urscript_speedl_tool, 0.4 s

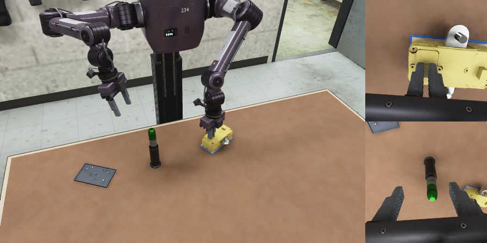R -233 683 883, 24 97 -9, 37 0 93, 68. L 120 904 959, -1 100 1, 72 0 70, 7. Base. Camera 1736, -1 65 76, 100 1 0

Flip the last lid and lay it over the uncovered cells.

speedl(in_tool([0.000, 0.000, 0.000, 0.00, 0.00, 0.00]), a=5) # right
rq_move(97) # right
speedl(in_tool([-0.003, 0.000, 0.001, 0.00, 0.00, 0.00]), a=5) # left
rq_move(255) # left
set_base([0.000, 0.000, 0.000])
